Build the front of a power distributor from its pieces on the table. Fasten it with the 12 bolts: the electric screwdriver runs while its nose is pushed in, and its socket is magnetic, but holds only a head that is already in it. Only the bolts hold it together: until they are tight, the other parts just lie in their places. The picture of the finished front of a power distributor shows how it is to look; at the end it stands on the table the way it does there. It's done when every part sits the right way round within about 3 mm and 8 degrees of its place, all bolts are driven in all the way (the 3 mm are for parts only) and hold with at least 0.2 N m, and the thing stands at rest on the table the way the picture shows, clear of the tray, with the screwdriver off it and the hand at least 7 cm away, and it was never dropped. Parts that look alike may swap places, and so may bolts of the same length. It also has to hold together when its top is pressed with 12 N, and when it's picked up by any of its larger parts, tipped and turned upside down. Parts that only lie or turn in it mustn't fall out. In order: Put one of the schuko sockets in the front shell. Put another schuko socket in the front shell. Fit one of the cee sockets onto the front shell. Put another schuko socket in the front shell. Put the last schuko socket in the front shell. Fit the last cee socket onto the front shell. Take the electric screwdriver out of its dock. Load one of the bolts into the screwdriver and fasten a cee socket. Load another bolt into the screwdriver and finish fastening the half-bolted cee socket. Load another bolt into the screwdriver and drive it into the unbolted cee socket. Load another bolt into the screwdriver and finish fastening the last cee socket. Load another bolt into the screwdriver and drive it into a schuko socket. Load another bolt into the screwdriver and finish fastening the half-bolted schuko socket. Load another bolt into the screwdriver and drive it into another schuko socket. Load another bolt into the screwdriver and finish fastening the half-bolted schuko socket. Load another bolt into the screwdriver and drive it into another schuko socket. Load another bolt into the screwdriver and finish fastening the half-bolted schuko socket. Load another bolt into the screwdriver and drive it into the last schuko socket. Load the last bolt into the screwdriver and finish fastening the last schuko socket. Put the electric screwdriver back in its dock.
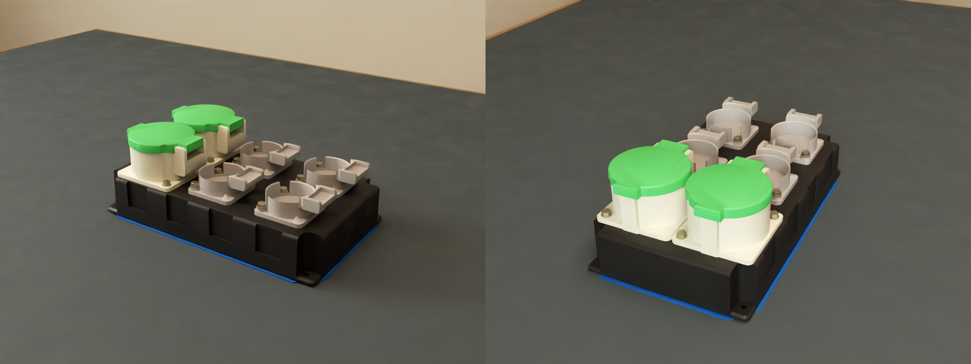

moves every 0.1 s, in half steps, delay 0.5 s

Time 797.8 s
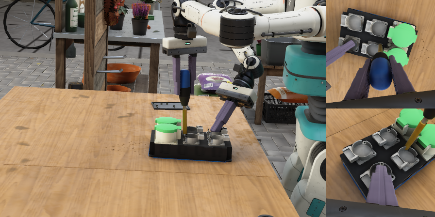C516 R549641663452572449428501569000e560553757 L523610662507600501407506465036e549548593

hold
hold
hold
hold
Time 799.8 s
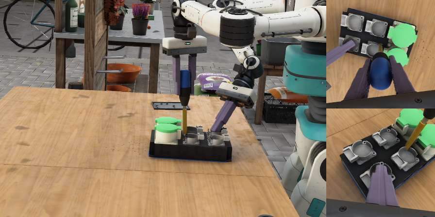C516 R549641663452572449428501569000e560553757 L523610662507600501407506464036e549548592

hold
L498496501503500496500
L496496500504500494500
L495496498
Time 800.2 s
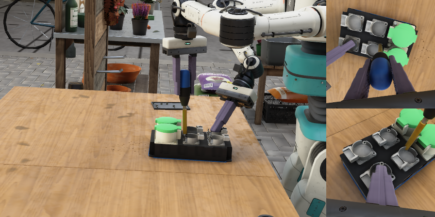C516 R549641663452572449428501569000e560553757 L523610662507600501407506465036e549548592

L495496498504500494500
L492496497505498493500
L492496497505498493500
L492496497
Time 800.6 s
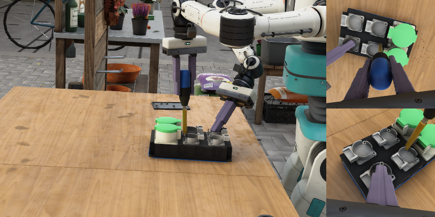C516 R549641663452572449428501569000e560553757 L523610662507600501407507465036e549548593

L493496499504500494500
hold
hold
hold
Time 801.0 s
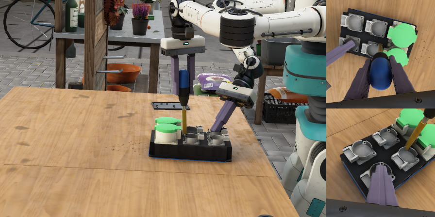C516 R549641663452572449428501569000e560553757 L522610661509600502407509465036e549548592

hold
hold
hold
hold
